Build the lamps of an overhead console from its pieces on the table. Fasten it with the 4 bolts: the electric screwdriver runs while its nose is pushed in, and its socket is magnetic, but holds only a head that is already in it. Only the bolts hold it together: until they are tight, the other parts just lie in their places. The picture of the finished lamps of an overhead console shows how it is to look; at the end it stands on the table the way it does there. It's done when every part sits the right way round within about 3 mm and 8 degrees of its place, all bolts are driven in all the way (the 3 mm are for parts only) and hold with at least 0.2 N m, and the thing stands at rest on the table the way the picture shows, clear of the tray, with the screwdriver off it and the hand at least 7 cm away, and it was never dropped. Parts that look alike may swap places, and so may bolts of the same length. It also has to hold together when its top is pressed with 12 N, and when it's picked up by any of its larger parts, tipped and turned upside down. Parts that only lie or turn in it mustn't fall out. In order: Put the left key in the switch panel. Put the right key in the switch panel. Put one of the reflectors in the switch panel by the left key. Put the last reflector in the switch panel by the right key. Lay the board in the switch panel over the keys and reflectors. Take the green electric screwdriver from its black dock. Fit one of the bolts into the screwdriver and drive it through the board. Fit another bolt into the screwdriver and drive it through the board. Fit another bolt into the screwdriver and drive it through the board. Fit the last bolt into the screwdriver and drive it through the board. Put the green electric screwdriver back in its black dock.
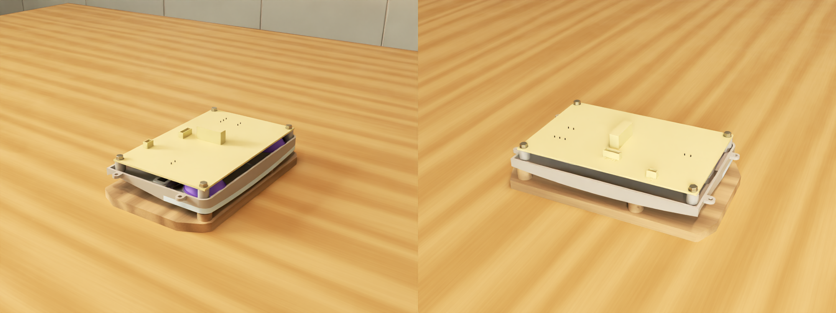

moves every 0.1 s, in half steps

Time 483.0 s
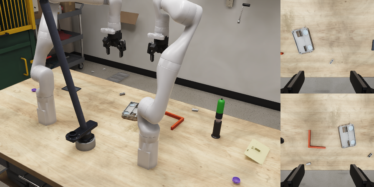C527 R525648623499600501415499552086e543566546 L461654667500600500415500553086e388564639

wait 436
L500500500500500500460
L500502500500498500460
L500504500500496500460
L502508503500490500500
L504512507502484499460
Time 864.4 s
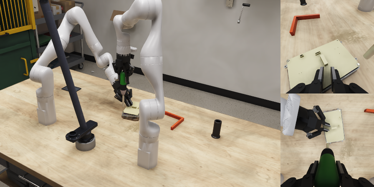C527 R476674626499600502587501452036e505564557 L485722643551566445427501432014e402602691

R499474503 L488476510499498503500
R500484500 L482460516500496504500
R499490498 L472456520498494508500
L461458527496490512500
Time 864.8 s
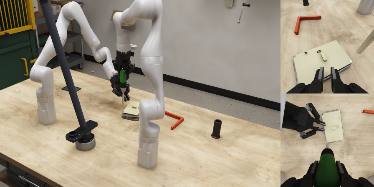C527 R476670626499600501587501451036e505563556 L481715646550568447429498430014e398594686

L450466534493484519503
L441478538493476526503
L435490539492470531503
L434500542490468533496
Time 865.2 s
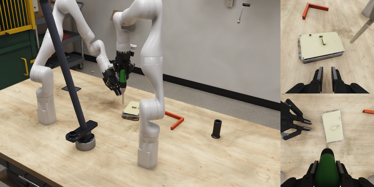C527 R476670626499600501587501451036e505563556 L466710655546575452447480418017e393584676

L436506548491464534500
L436508548492462536500
L437508547491462534500
L436508545493462533500e512484471
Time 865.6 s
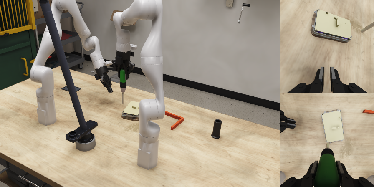C527 R476670626499600501587501451036e505563556 L452711666539582459479464409012e392579669

L435508546494460532500
L437506542496458531500
L433508540496458531500
L433504540498458530500
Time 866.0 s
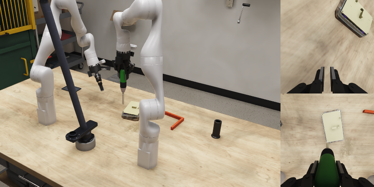C527 R476670626499600501587501451036e505563556 L438713675531589467517461410012e394575664

L432504543499458529500
L434504542500456526500
L432508543500456526500
L435506543502456525500
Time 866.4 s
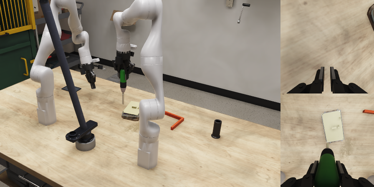C527 R476670626499600501587501451036e505563556 L425714683524594474549465420012e394574661

L436504545503456524500
L436504545505454523500
L435506543505454523500e520500490
L435506543506454520500
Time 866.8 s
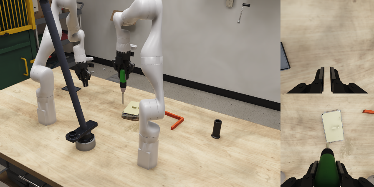C527 R476670626499600501587501451036e505563556 L411714693515597484578478442012e396573659

L431508544507452519500
L431508544509452518500
L435508543509454518500
L439512541508458516500
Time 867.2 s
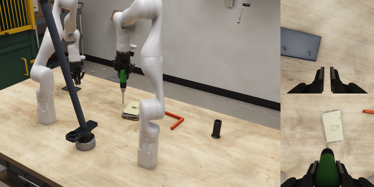C527 R476670626499600501587501451036e505563556 L394716703505600494597493477012e399575660

L448518538508464512500
L460522530508470509500
L472524523507478507500
L483522511505488504500
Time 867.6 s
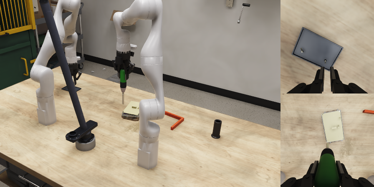C527 R476670626499600501587501451036e505563556 L387721709501600499600499495012e401578664

L492518505
L497512502
L500506500500500500500
hold
hold
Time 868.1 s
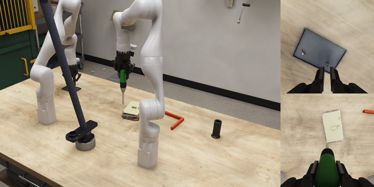C527 R476670626499600501587501451036e505563556 L386723710500600500600500498012e401579667

hold
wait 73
L500500500500500500503
L500502500500500500503
L500506500500500500503
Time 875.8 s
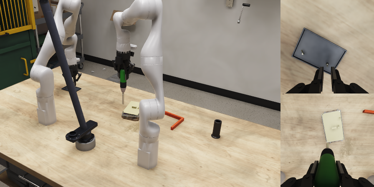C527 R476670626499600501587501451036e505563556 L386724710500600500600500497015e401579666

L499514498500500500496
L500522500500502500500e510514515
L501526502
L502526503
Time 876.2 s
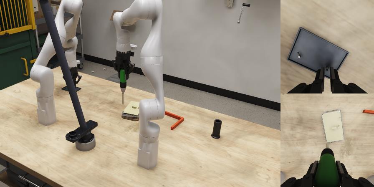C527 R476670626499600501587501451036e505563556 L386728710500600500600500496011e403582670

L499520503
L500514500
L498506501
L499504498
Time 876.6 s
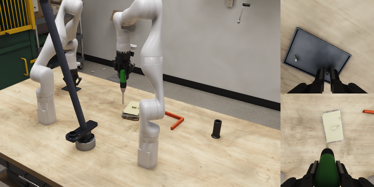C527 R476670626499600501587501451036e505563556 L386731710500600500600500496011e403584672

hold
hold
L500500500500500500495
L500500500500500500495
L500500500500500500495
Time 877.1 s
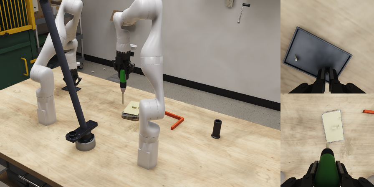C527 R476670626499600501587501451036e505563556 L386731710500600500600500497007e402584672

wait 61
L501498502500504500500
L501494502500508500500
L500492504500518500500
L501494509500530500500
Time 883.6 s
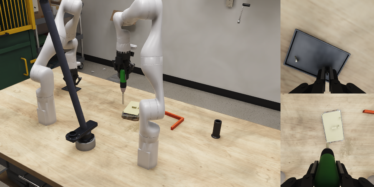C527 R476670626499600501587501451036e505563556 L386730710500600500599500489007e402583672

L501498513500536500500
L502502511500536500500
L503504508500528500500
L502504503500516500500
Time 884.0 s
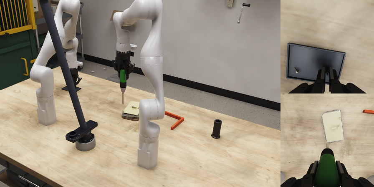C527 R476670626499600501587501451036e505563556 L386730712500600500594500467007e399583673

L501504502500506500500
L500504500
hold
hold
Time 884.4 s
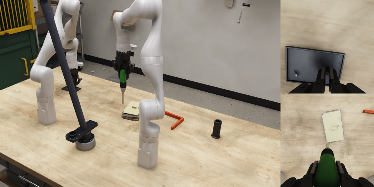C527 R476670626499600501587501451036e505563556 L387731713500600500593500462007e399584674

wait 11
L500500500500500500506
hold
hold
hold
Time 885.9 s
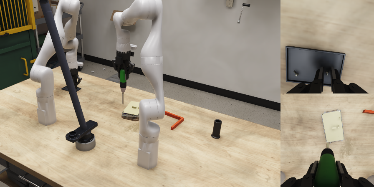C527 R476670626499600501587501451036e505563556 L386731713500600500593500463013e399584674

hold
L500498500
L502492499
L498480497
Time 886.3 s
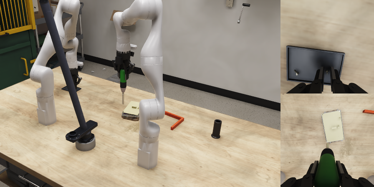C527 R476670626499600501587501451036e505563556 L387730713500600500593500463013e399583673

L495472492500502500503
L492468488
L496474486
L497484492500498500497
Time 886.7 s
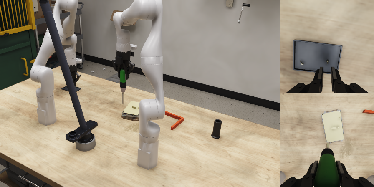C527 R476670626499600501587501451036e505563556 L385724710500600500592500462016e397579668

L500494496
hold
hold
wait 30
L499500498500500500503
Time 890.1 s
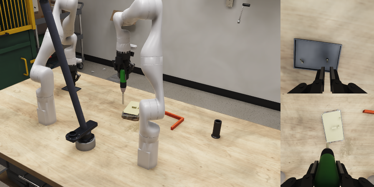C527 R476670626499600501587501451036e505563556 L385723710500600500593500463011e397578667

L499502498
L501506497
L502514499500498500496
L501522497
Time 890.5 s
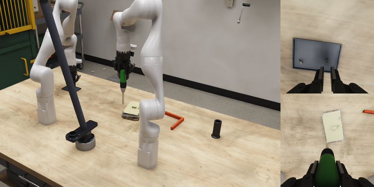C527 R476670626499600501587501451036e505563556 L385724710500600500593500463014e397579668

L499526498500498500500
L499528498500498500500
L500522500500498500500
L501516502
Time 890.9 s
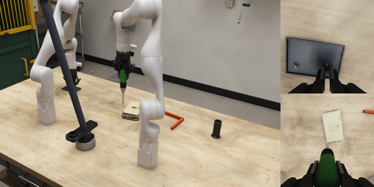C527 R476670626499600501587501451036e505563556 L385730709500600500593500464008e397582672

L501510502
L501506502
L503506501500500500495
hold
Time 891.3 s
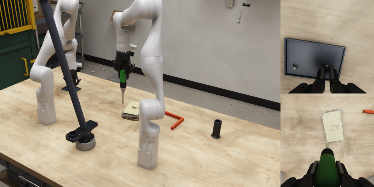C527 R476670626499600501587501451036e505563556 L385731710500600500594500465008e397583673

hold
L500500500
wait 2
L500506500
hold
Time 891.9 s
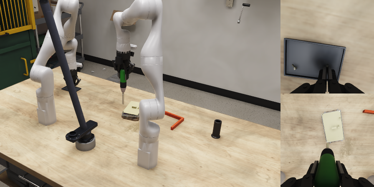C527 R476670626499600501587501451036e505563556 L386731710500600500593500464002e397583673

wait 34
L500504500
hold
L501498502
L503488501500502500500
L511478498499506498500
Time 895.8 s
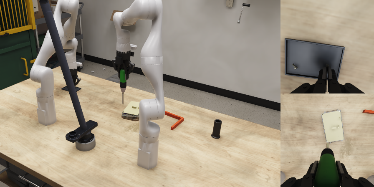C527 R476670626499600501587501451036e505563556 L386729710500600500593500463002e397582672

L523470495497510495500
L536470489495518492500
L550472485494528487500
L563478479491534482500
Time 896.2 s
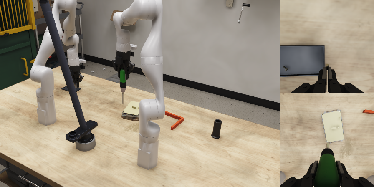C527 R476670626499600501587501451036e505563556 L395723707507600495585491449002e395578668

L576480478492538479500e482494497
L583486474492542477500
L587488473495542473500
L585488474496542472500
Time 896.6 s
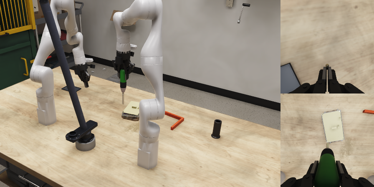C527 R476670626499600501587501452036e505563556 L411720702520597487566477429002e391577668

L589488472498542471500
L589486472500542469500
L585488474500540469500e486512523
R501498502 L584488475501540468500
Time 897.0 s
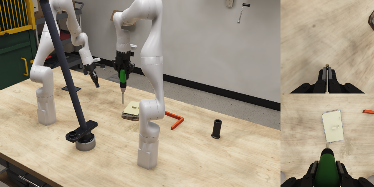C527 R476670626499600501587501451036e505563556 L432717696536590477530465411002e387579672

R505498504500502500500 L587490476505538466500
R511496510501508502500 L585490474506538465500
R522494519503514505500 L587488473507536467500
R536488534505524511500 L587484473509536466500
